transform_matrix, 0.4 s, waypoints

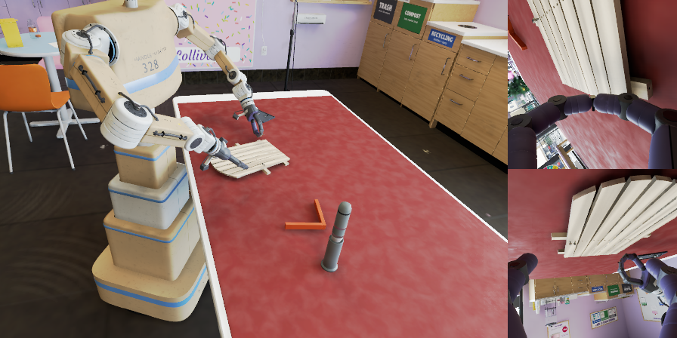R 392 -57 107, 24 72 -65, -87 45 18, 110, tips 0 -64 146, 0 63 147. L 430 246 49, 58 -54 -61, -28 57 -77, 1, tips 0 9 130, 0 -8 131. Base. Camera 693 -1058 758, -18 81 -56, 97 25 6
right matrix: -0.427 -0.872 0.239 0.392 -0.520 0.453 0.724 -0.057 -0.739 0.185 -0.647 0.107; gripper: 0.110; thumb: 0.000 -0.064 0.146; index: 0.000 0.063 0.147
left matrix: -0.769 -0.279 0.575 0.430 -0.614 0.572 -0.543 0.246 -0.178 -0.771 -0.611 0.049; gripper: 0.001; thumb: 0.000 0.009 0.130; index: 0.000 -0.008 0.131
base: 0.000 0.000 0.000

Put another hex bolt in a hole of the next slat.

right matrix: -0.427 -0.872 0.239 0.392 -0.521 0.453 0.724 -0.057 -0.739 0.185 -0.648 0.107
left matrix: -0.632 -0.467 0.619 0.437 -0.767 0.267 -0.583 0.214 0.107 -0.843 -0.527 0.053; gripper: 0.000; thumb: 0.000 0.005 0.128; index: 0.000 0.000 0.126
